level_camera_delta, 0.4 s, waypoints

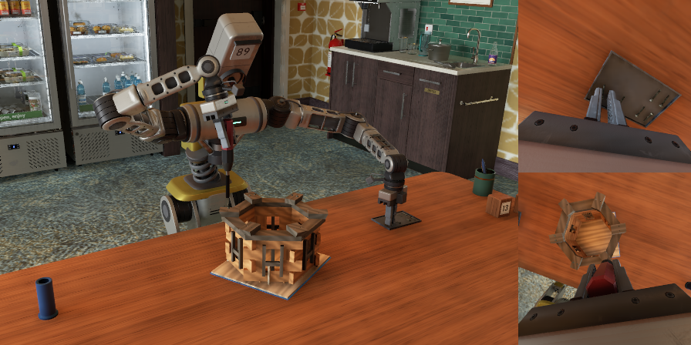R -76 440 1453, 26 96 -13, -45 0 -89, 30. L 462 806 1747, 0 100 0, 69 0 72, 12. Base. Camera 827, 0 34 94, 100 -1 0

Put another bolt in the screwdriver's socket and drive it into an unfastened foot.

R500500501500500500470 L498501501500496500500 B500500500
